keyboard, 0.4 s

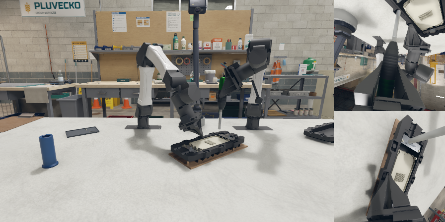R 142 257 709, 46 88 -11, 81 -47 -34, 2. L 234 105 757, -82 52 26, -34 -8 -94, 35. Camera 312, 0 22 98, 100 0 0

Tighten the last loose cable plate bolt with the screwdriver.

R> a3 r8 w4 i1 q1 j1 L> d12 r7 s18 i2 q3 l1 x10
